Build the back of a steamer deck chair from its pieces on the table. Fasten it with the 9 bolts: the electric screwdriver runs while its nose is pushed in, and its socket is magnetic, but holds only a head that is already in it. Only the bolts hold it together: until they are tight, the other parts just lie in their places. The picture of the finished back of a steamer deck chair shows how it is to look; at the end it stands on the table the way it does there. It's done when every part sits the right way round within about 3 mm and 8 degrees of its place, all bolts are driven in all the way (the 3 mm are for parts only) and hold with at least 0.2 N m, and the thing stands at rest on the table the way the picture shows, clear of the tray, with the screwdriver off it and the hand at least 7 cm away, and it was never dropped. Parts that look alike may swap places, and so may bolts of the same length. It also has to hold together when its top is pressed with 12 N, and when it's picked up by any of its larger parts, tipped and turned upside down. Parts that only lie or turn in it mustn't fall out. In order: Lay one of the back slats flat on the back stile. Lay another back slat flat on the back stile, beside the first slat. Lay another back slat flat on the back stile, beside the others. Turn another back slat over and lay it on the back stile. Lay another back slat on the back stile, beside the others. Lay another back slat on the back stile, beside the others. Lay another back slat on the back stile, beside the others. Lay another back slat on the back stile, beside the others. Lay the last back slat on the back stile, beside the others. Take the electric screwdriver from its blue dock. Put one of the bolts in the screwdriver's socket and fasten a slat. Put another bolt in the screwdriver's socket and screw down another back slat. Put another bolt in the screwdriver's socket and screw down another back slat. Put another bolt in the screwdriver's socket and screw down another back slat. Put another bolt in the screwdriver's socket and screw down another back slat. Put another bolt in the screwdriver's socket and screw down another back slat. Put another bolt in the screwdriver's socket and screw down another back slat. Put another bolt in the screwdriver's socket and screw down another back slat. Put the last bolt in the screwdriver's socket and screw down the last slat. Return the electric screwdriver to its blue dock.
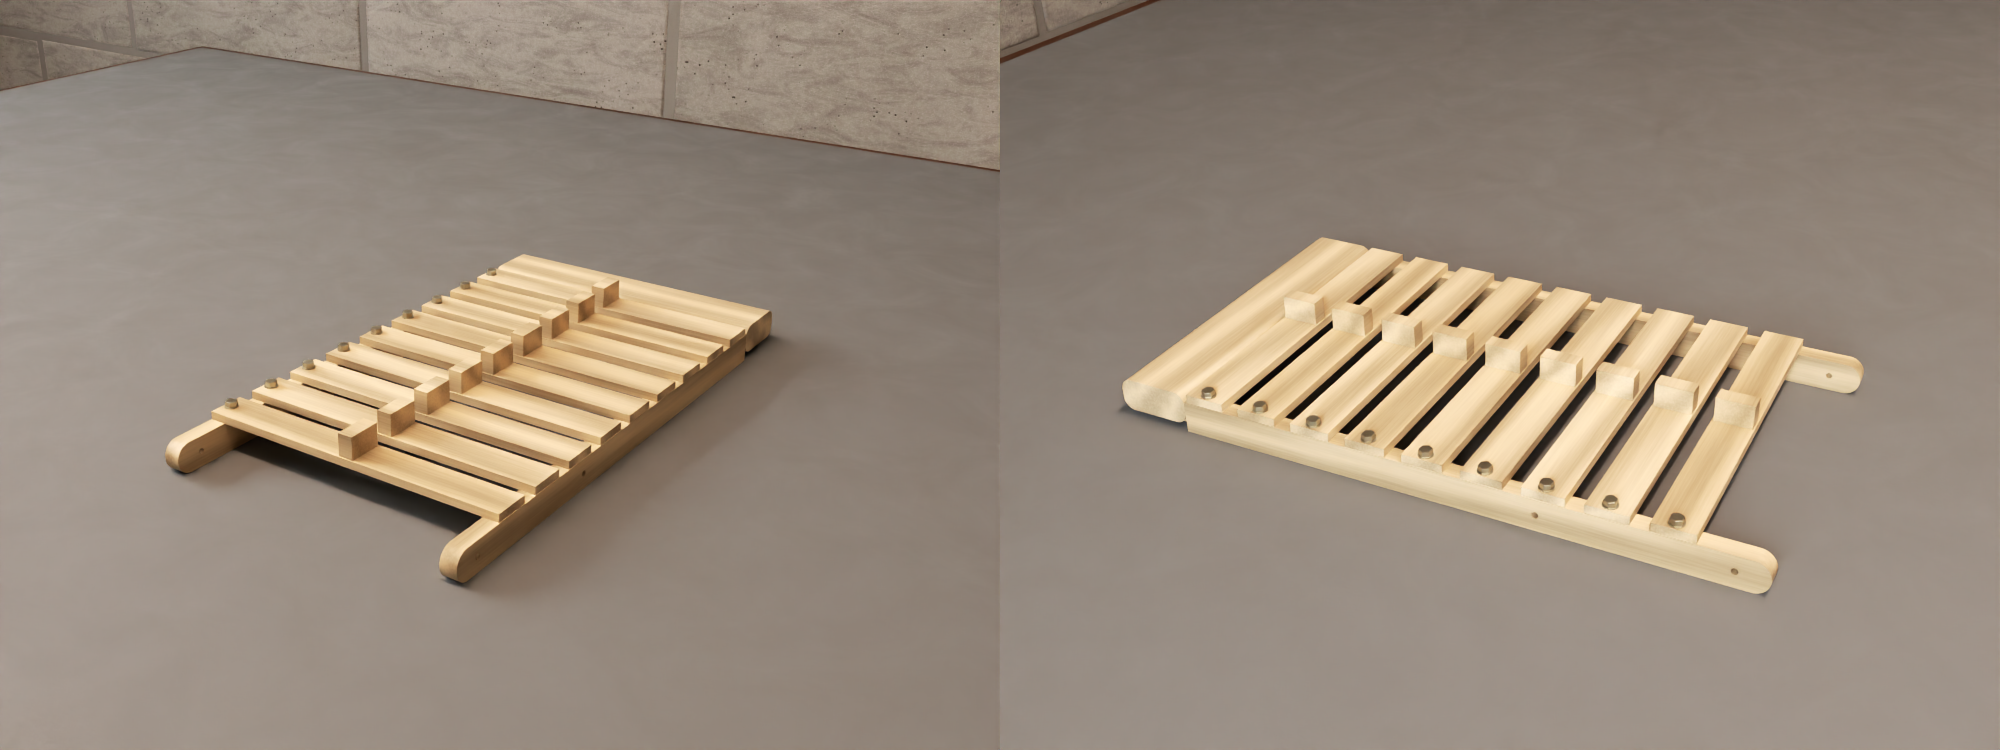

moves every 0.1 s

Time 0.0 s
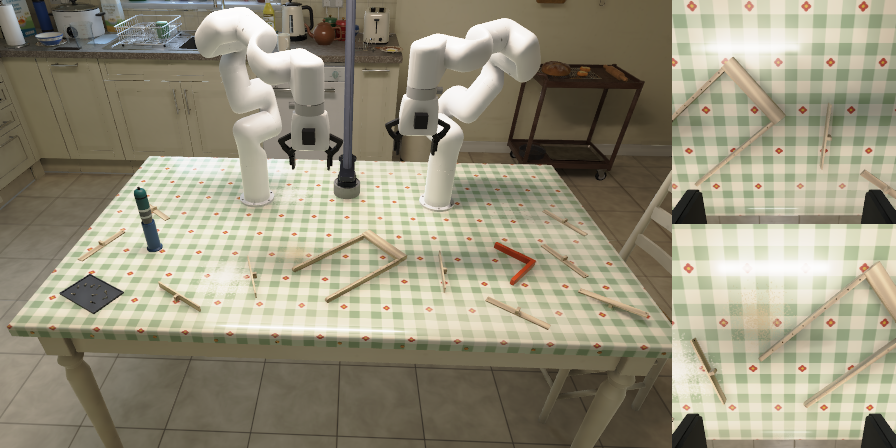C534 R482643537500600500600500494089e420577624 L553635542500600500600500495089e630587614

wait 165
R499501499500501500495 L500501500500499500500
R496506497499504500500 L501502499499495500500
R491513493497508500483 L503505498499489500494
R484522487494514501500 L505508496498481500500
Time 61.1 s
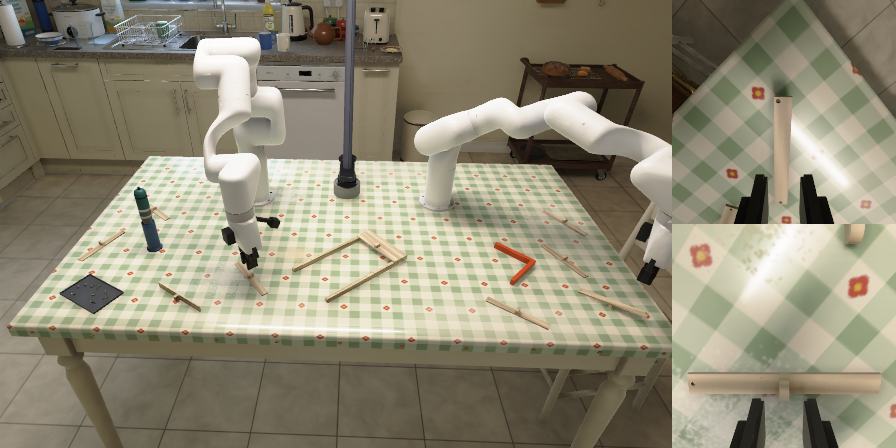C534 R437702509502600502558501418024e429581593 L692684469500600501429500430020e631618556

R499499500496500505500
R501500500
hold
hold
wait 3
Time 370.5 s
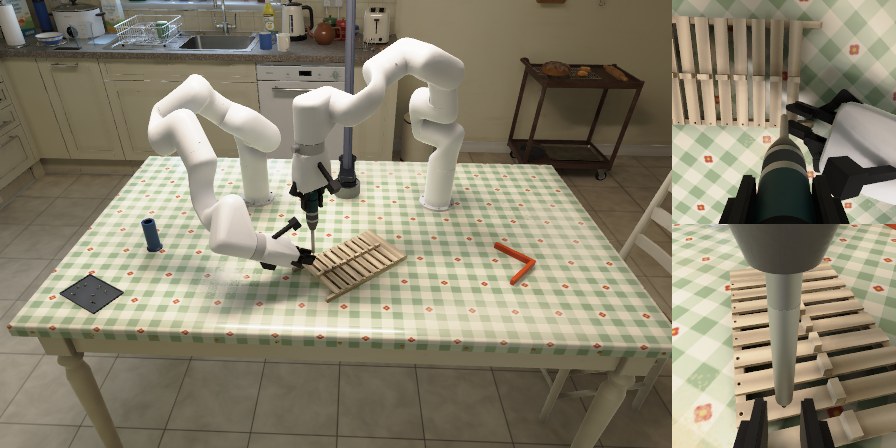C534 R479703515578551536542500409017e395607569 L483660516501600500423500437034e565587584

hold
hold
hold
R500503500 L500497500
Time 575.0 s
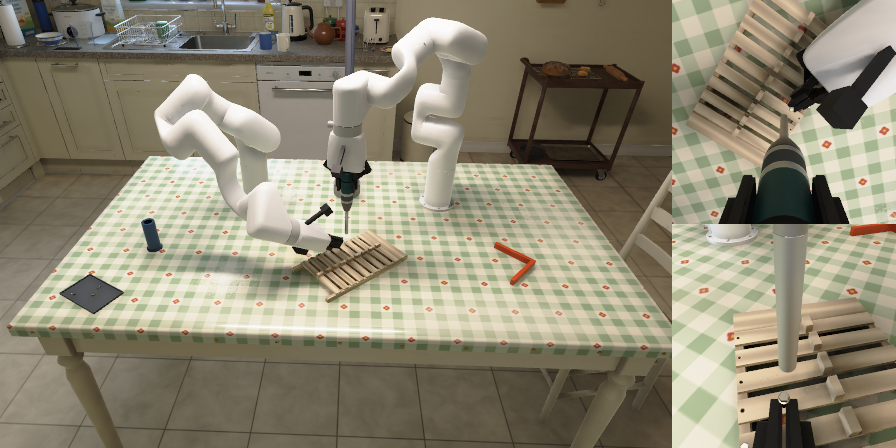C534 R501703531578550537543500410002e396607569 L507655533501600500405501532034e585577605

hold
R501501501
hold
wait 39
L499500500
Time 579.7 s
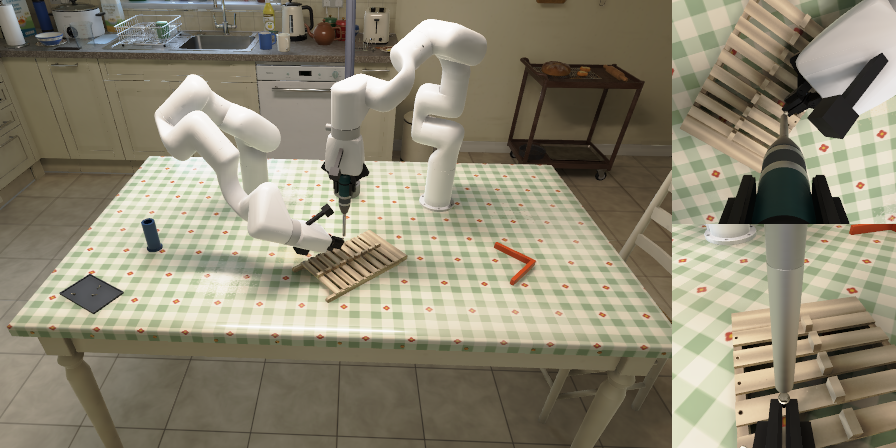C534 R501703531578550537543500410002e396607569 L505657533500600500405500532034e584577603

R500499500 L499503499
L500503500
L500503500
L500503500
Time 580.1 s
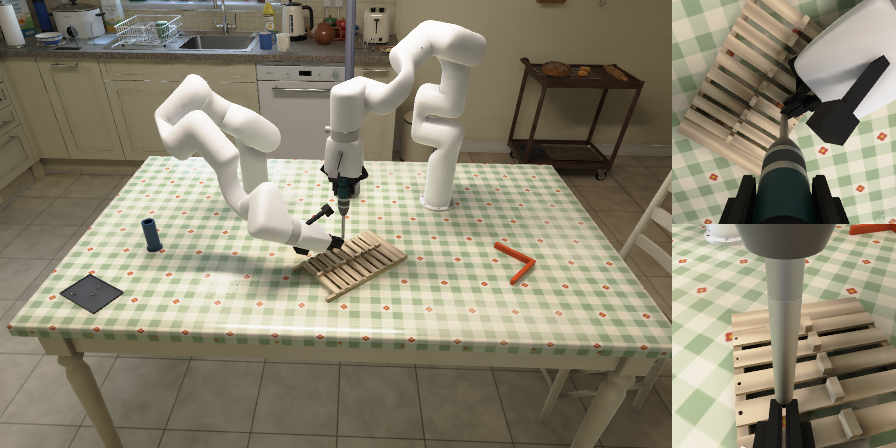C534 R501703531578550537542500409002e396607569 L505659532500600500405500532034e583578603

hold
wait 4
L500500500
L500500500500499500500
L500499500500484500500
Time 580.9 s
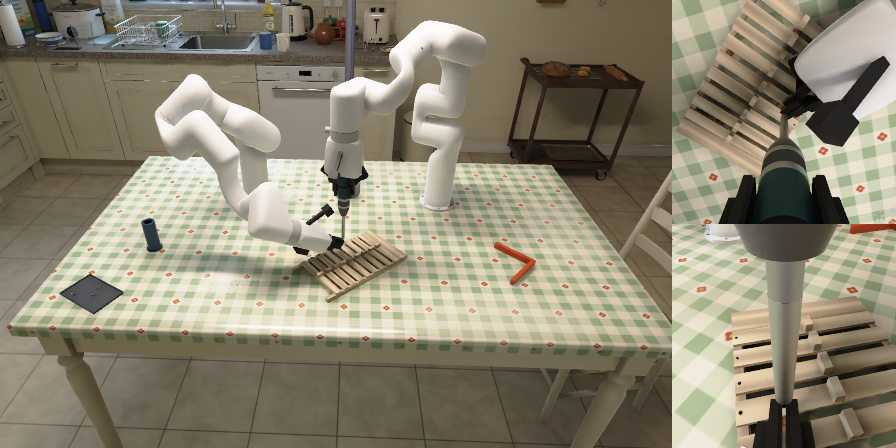C534 R501703531578551537543500410002e396607569 L505659532500600500405500531034e583578603

L500499500500466500500
L501499500500455500500
L501499500500454500500
L500498500500454500500
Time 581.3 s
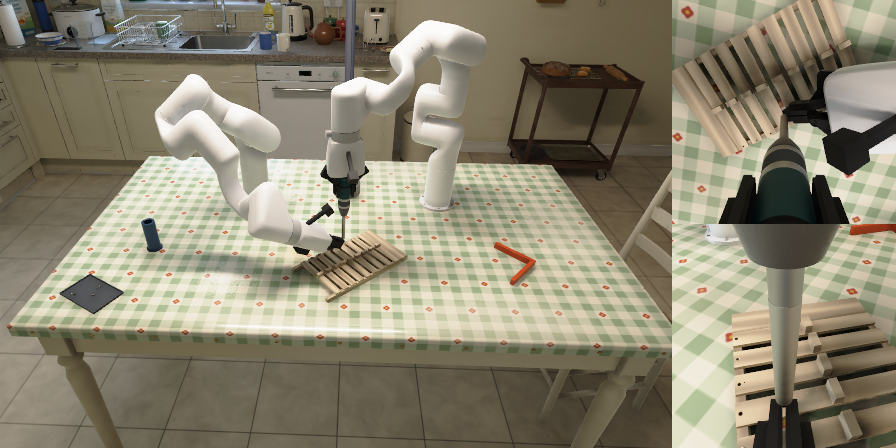C534 R501703531578550537543500410002e396607569 L505659533500600500404500473034e584578603

L500499501500454500500
L500499500501456500500
L500499500501480500500
L499499500500508500500
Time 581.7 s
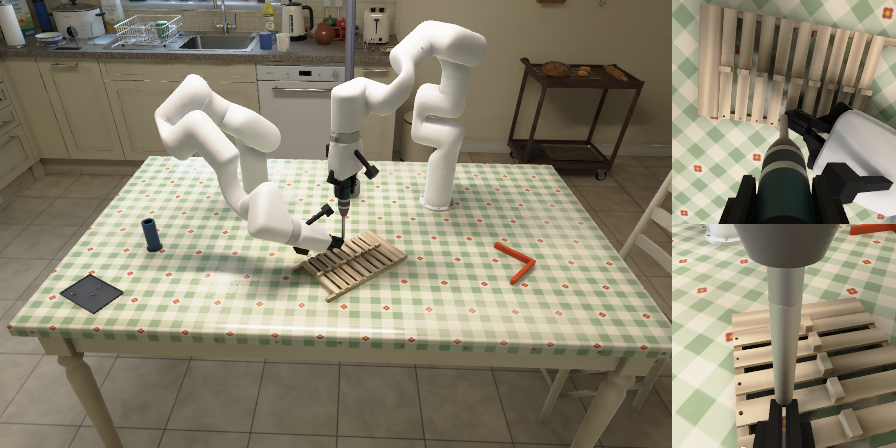C534 R501703531578550537543500410002e396607569 L505659533500600500431500428034e583578603

L499499500500513500500
L500499500500506500500
hold
hold
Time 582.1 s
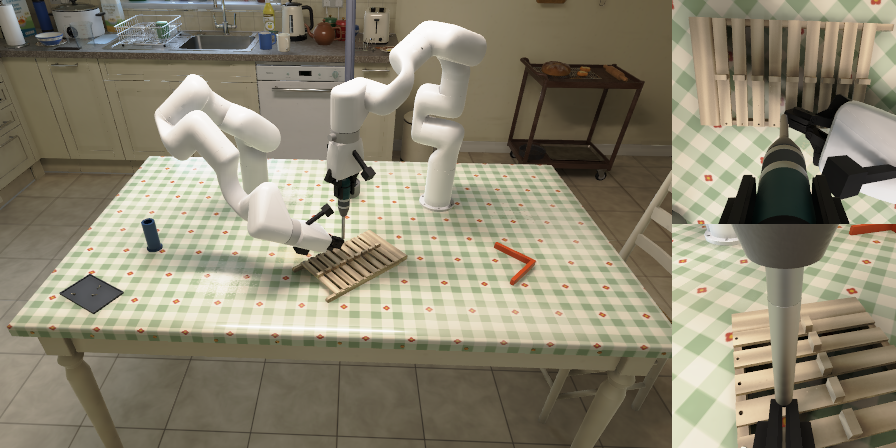C534 R501703531578550537543500409002e396607569 L505659533500600500423500437034e583578603

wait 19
R500501500500500500514
R500501500500500500505
hold
hold
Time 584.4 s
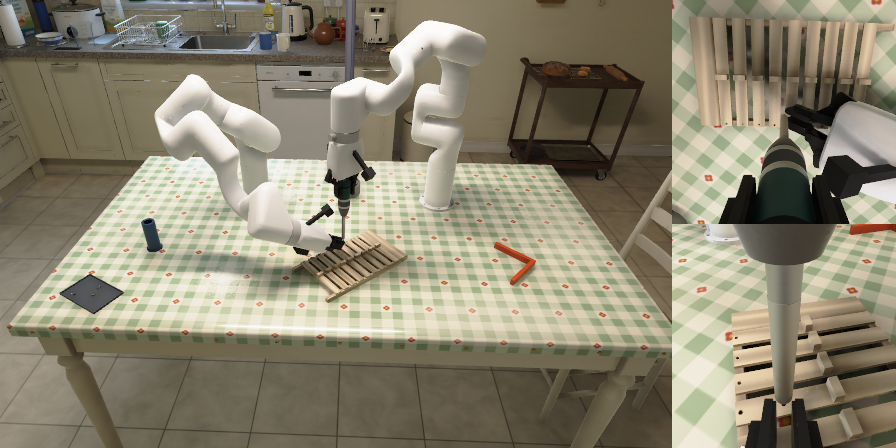C534 R501703531578550537543500409013e396608569 L505659533500600500423500437034e583578603

hold
R501503500 L500498500
R501506500 L500497501
R501509500 L501496503
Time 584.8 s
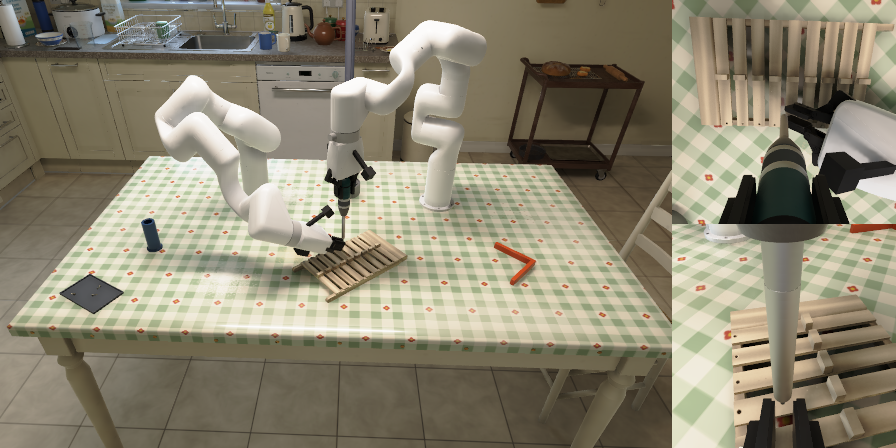C534 R501705531578550537543500410011e396608568 L505659533500600500423500437034e584578603

R501509499 L502497505
R501507501 L501499510
R500505500 L499500514
R500503500 L497503515
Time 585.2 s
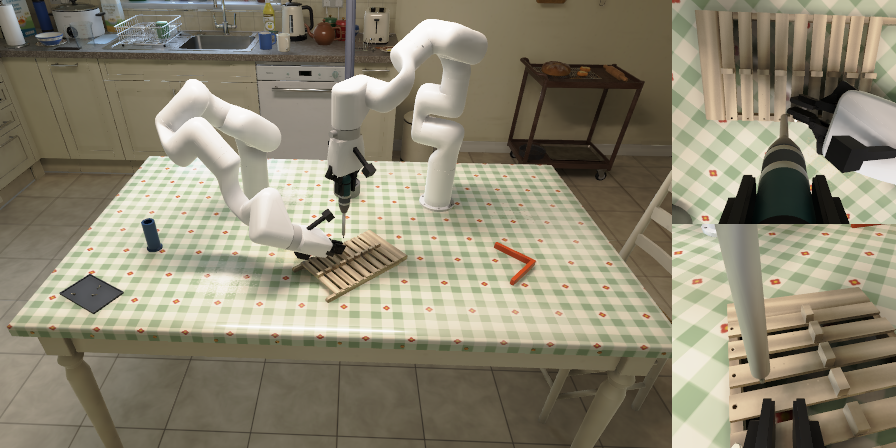C534 R501708531578550537543500410011e396610566 L505659537500600500423500437034e585577606

R500502500 L496508513
R500502500 L495511511
R500503500 L494511508
L497511504
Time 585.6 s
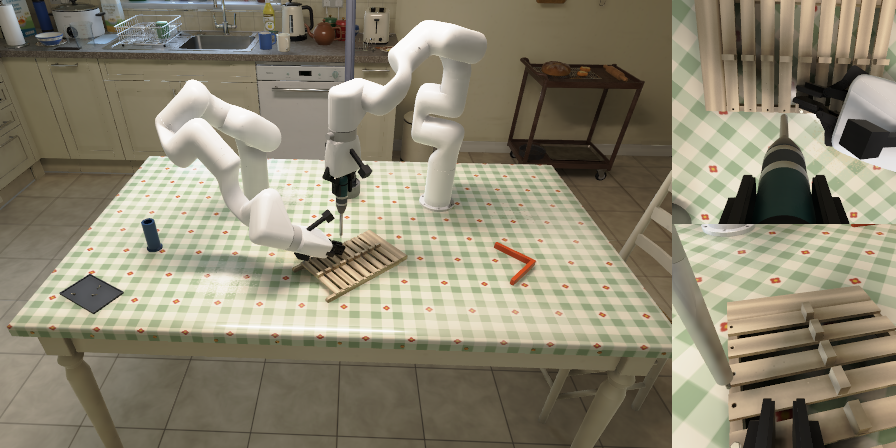C534 R501708531578550537543500410011e396611566 L503663541500600500423500437034e585577606

R500503500 L499509501
L500506500
L500503500
L500501500
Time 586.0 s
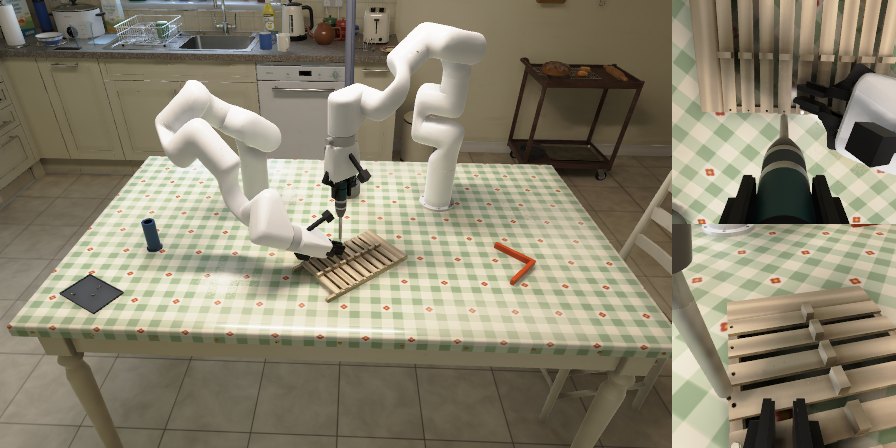C534 R501708531578550537543500410011e396611566 L503666542500600500423500437034e584577606

hold
hold
hold
Re485516498
hold
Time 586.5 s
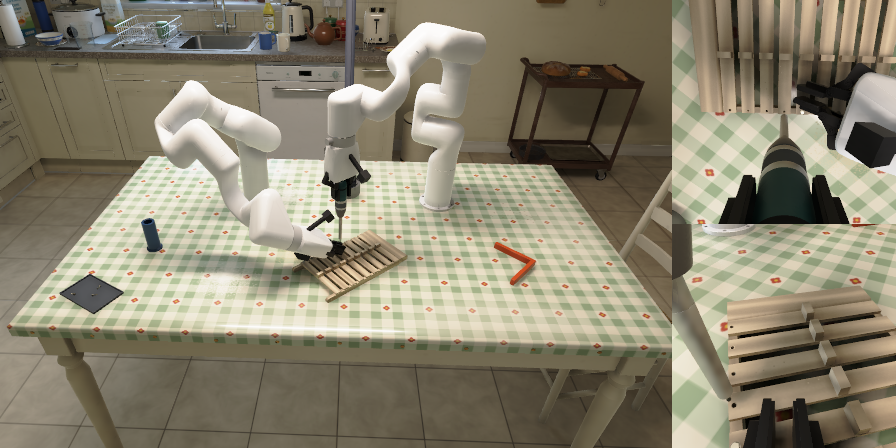C534 R502708531578550537543500410011e394613566 L503666542500600500423500437034e584577606

hold
hold
hold
hold
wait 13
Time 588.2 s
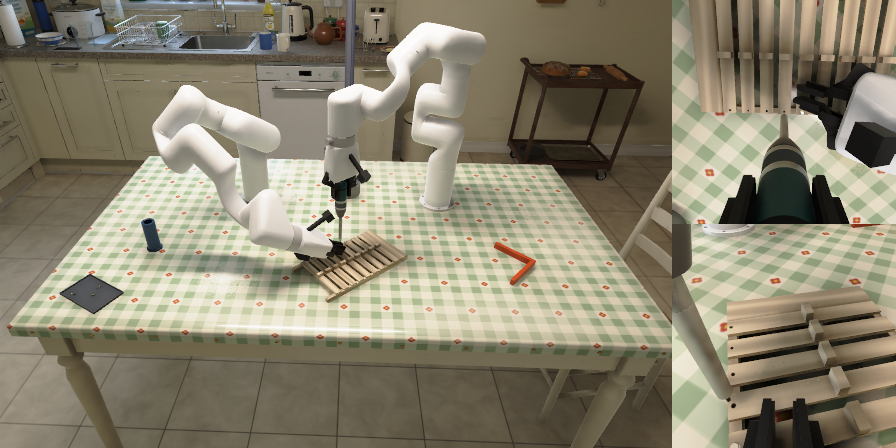C534 R502708531578550537543500410011e392615566 L503666542500600500423500437034e584577606

hold
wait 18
L500500499
L499502499
L499504499
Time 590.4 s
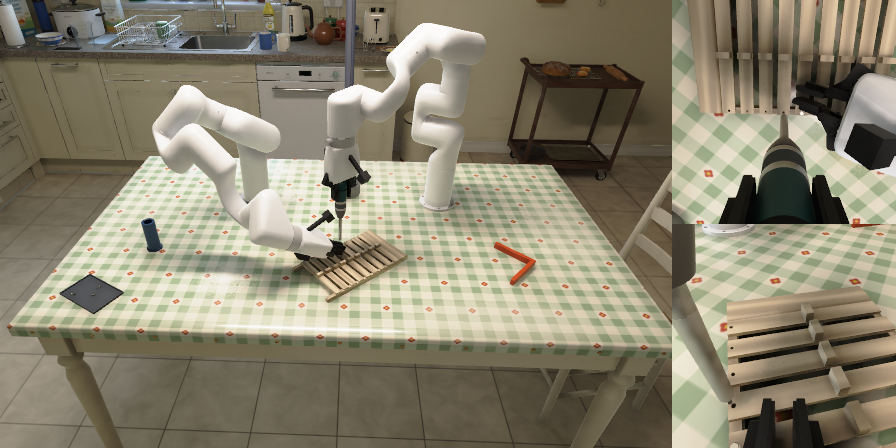C534 R502708531578550537543500410011e392615566 L503667541500600500423500437034e584577605

L500504500500500499500
L500503500
hold
L500500500
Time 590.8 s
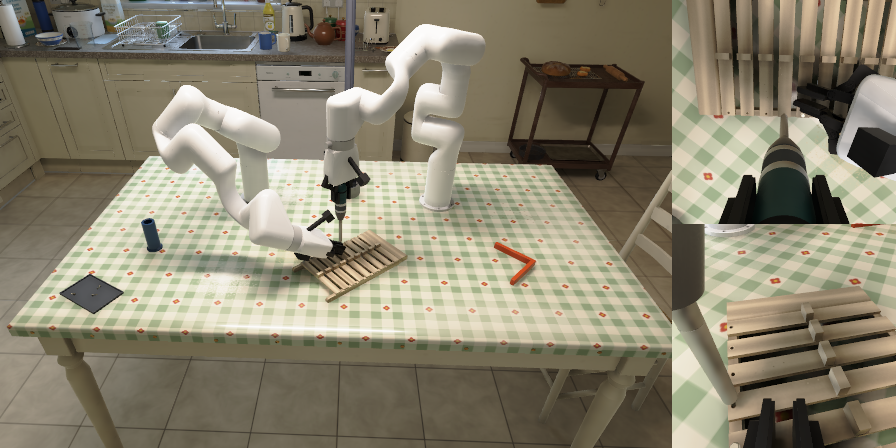C534 R502708531578550537543500410011e392615566 L503669541501600500423501437034e584577604

L500501500
L500501500
L500501500
L500501500
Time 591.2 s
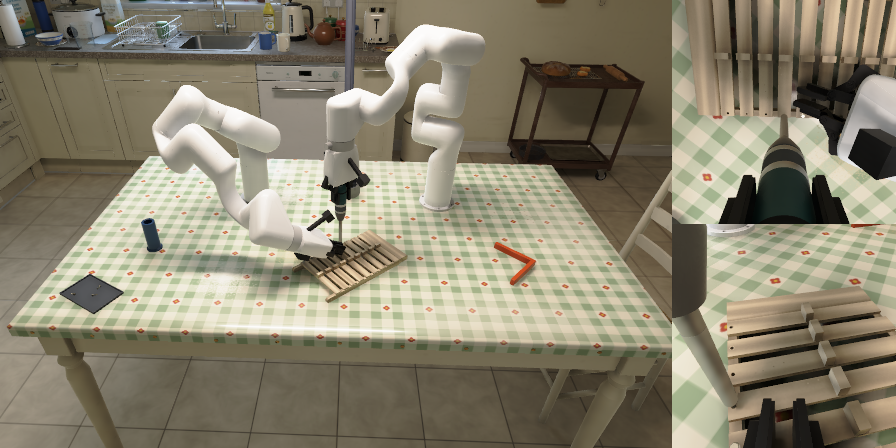C534 R502708531578550537543500410011e392615566 L503669541501600500423501437034e583577604

hold
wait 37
L500500500
hold
L501501500
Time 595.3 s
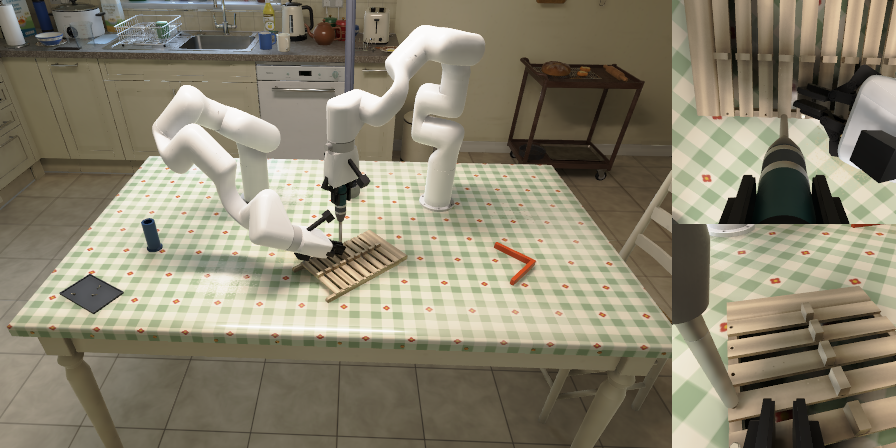C534 R502708531578550537543500410011e392615566 L503670541501600500423501437034e583577604

L501502500
L500502500
L500501500
L500501500
L500502501
hold
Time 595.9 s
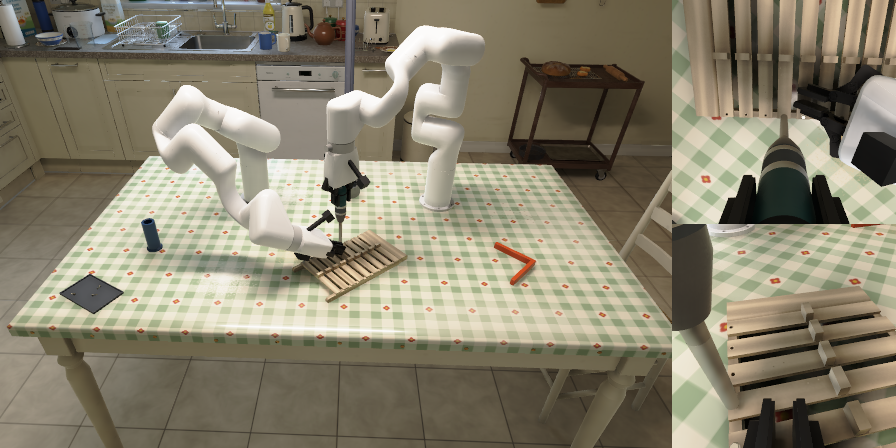C534 R502708531578550537543500410011e392615566 L503671542501600500423501437034e583577604

L500502500
hold
L499502499
L499501499
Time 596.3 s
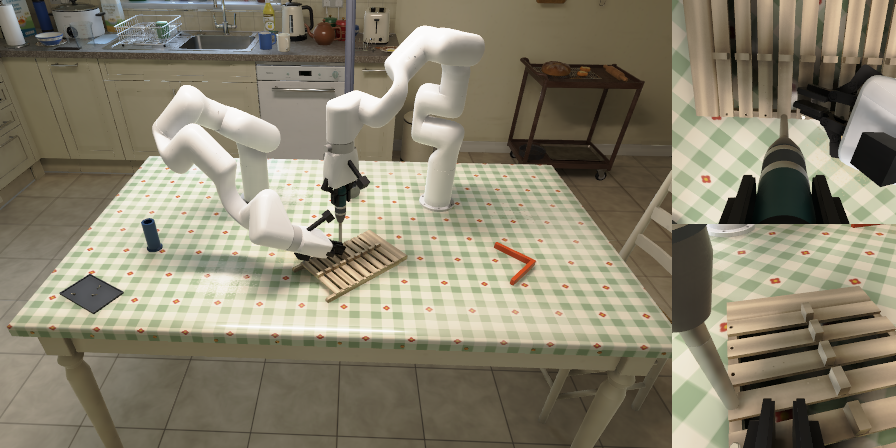C534 R502708531578550537543500410011e392615566 L503671541501600501423502437034e583578604

L499501499
L499501499
hold
hold
L500501500
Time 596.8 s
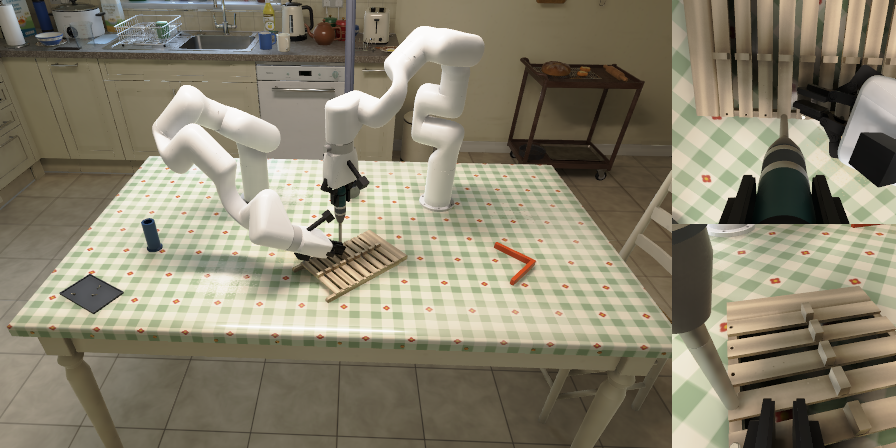C534 R502708531578550537543500410011e392615566 L503671541502600501423502437034e582578603

L501500501
hold
hold
L500500500
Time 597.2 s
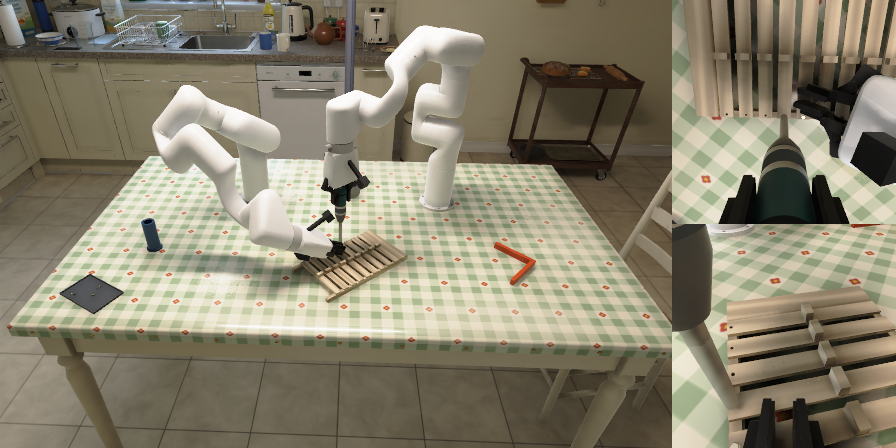C534 R502708531578550537543500410011e392615566 L503671541501600500423501437034e583578604

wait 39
L500501500
L500502500
L500503500
L500504500
hold
hold
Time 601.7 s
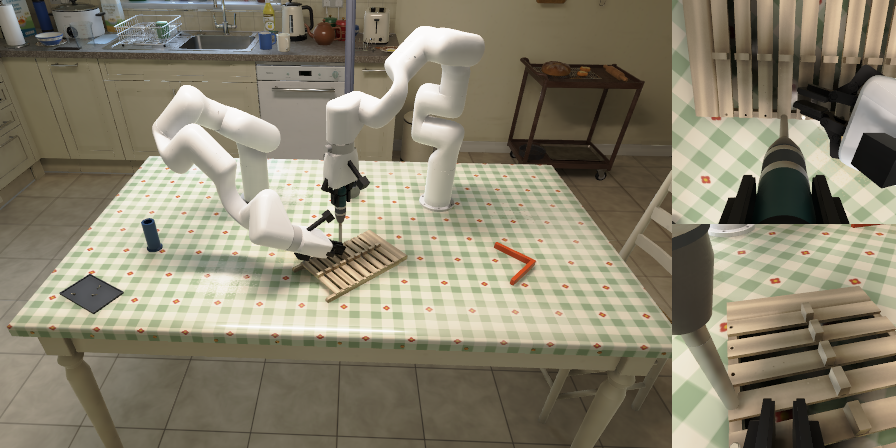C534 R502708531578550537543500410011e392615566 L503671541501600500423501437034e583578603

L500504500
hold
hold
hold
